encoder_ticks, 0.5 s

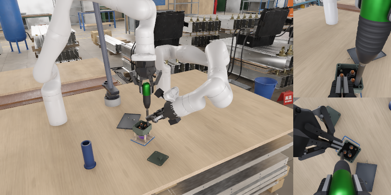R joints 56 31 20 76 -11 75 -66, 431 30 252, 0 0 -100, -52 -86 0, 32. L joints -3 81 -68 48 14 99 108, 484 22 140, -72 -44 -54, -52 86 -1, 2. Camera 1184 -330 605, -82 39 -43, 45 89 -3
2683,2404,2278,2911,1925,2899,1292,32,2011,2971,1275,2597,2212,3173,3282,2

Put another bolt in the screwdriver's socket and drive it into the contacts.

2683,2406,2278,2915,1925,2895,1292,0,2011,2971,1275,2597,2212,3173,3282,6
